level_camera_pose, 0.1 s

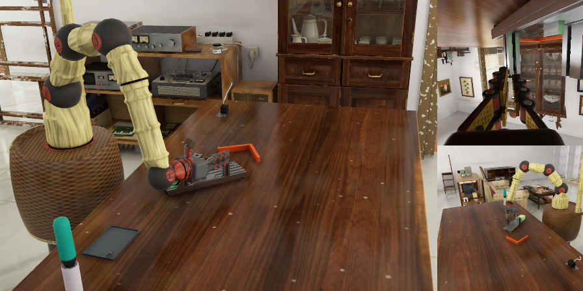R -17 709 1568, 64 15 75, -76 -1 65, 6. Base. Camera 809, -2 39 92, 100 4 0
R496677642564515575424499565006 B500500500

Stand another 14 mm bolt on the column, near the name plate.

R496677642564515575424499565011
